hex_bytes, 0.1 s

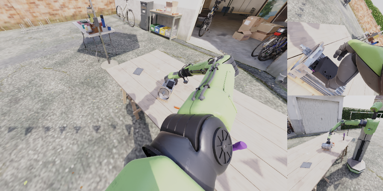R 243 583 641, 9 96 25, -90 -2 44, 70, tips 14 4 124, 23 89 125, 6 89 126, -10 40 66. Base. Head -48 50. Camera 780, 0 77 64, 100 0 0

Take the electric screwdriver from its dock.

7998037957F280B7FC462800800800800800800800800800800800800800800800800800
